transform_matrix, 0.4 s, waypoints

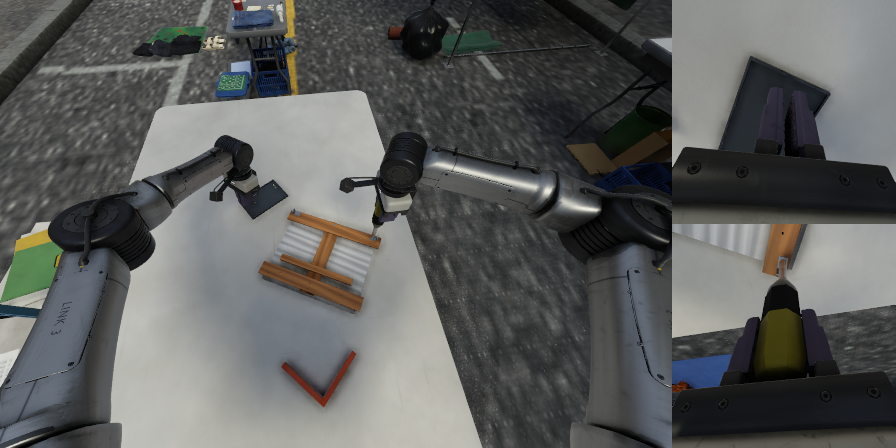R 515 -122 188, 0 0 -100, 99 14 0, 32. L 639 294 57, -20 14 -97, 56 83 0, 7. Base. Head 0 62. Camera 224 0 664, 47 0 -88, 0 -100 0
right matrix: -0.137 0.991 0.002 0.515 0.991 0.137 0.000 -0.122 0.000 0.002 -1.000 0.188; gripper: 0.032
left matrix: -0.806 0.557 -0.197 0.639 0.541 0.830 0.135 0.294 0.239 0.002 -0.971 0.057; gripper: 0.007
base: 0.000 0.000 0.000
head: -0.001 1.083

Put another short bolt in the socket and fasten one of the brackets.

right matrix: -0.138 0.990 0.004 0.516 0.990 0.138 0.008 -0.122 0.008 0.005 -1.000 0.184; gripper: 0.000
left matrix: -0.804 0.561 -0.197 0.639 0.544 0.828 0.135 0.293 0.239 0.001 -0.971 0.058; gripper: 0.009
head: -0.004 1.082
